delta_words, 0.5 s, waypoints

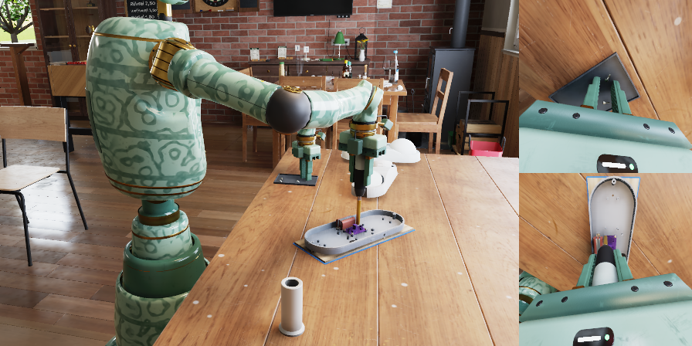R 254 390 1083, 0 100 1, 72 0 -69, 30. L 156 527 1508, 0 100 -1, 51 -1 -86, 21. Base. Camera 542, -1 32 95, 100 2 0

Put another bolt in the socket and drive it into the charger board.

R down 7 tipaway 0 close 30 L right 0 tipaway 0 close 9 B500500500
